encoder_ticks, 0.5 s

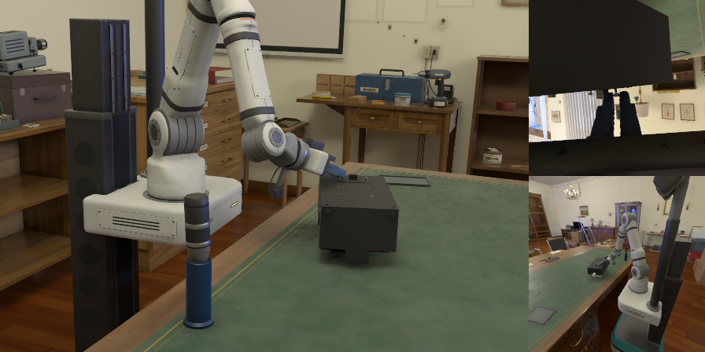R joints 35 22 135 80 70 25, 476 -41 138, 52 76 -38, -82 57 0, 6. Torso joints 380. Base. Camera 771 -1409 461, -31 92 -24, 94 33 3
2448,2297,3579,2954,2843,2338,6,380,0,0,2048

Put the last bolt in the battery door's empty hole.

2448,2296,3580,2957,2841,2335,21,380,0,0,2048
